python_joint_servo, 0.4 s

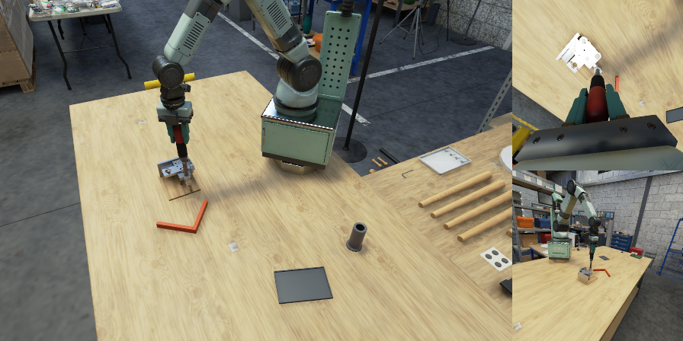R joints 45 27 1 115 0 38 -59, 308 -329 234, 0 0 -100, -26 97 0, 32. Camera 1030 166 841, -71 -24 -66, -32 95 1
arm.servo_j([0.784, 0.471, 0.014, 2.003, -0.001, 0.671, -1.031])
arm.gripper.move(0.032)

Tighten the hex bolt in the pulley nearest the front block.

arm.servo_j([0.778, 0.479, 0.010, 2.010, -0.007, 0.654, -1.025])
arm.gripper.move(0.000)
